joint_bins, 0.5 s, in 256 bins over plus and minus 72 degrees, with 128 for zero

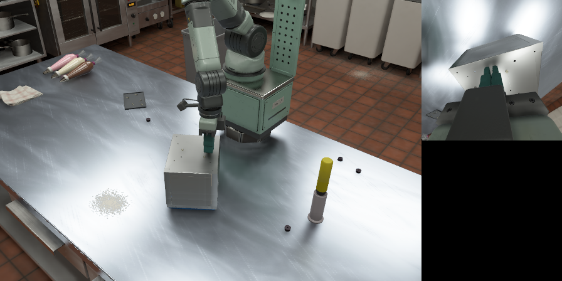R joints 6 38 35 122 -44 33 -60, 373 119 167, 1 -2 -100, 85 52 0, 6. Camera 1136 790 892, -62 -54 -57, -66 75 0

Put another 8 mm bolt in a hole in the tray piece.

128 128 128 128 128 128 128 0
